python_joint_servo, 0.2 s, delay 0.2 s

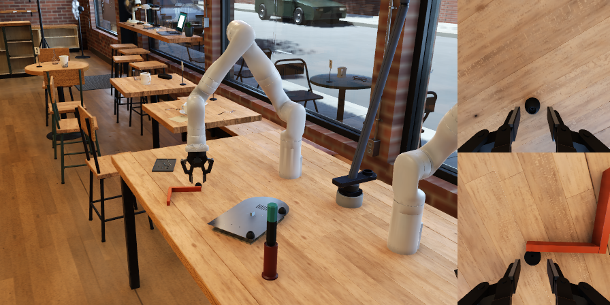R joints 3 37 14 111 -14 34 89, 476 -379 811, -1 0 -100, 93 -36 -1, 42. L joints -93 36 -22 120 27 29 81, 146 692 808, 0 0 -100, -50 -87 0, 42. Camera 1146 1254 1576, -42 -84 -35, -90 44 0
right.servo_j([0.046, 0.642, 0.237, 1.938, -0.253, 0.595, 1.554])
right.gripper.move(0.042)
left.servo_j([-1.620, 0.625, -0.386, 2.087, 0.472, 0.513, 1.406])
left.gripper.move(0.042)

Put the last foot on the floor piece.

right.servo_j([0.035, 0.672, 0.220, 1.950, -0.263, 0.548, 1.561])
left.servo_j([-1.589, 0.665, -0.345, 2.100, 0.504, 0.454, 1.378])
left.gripper.move(0.043)
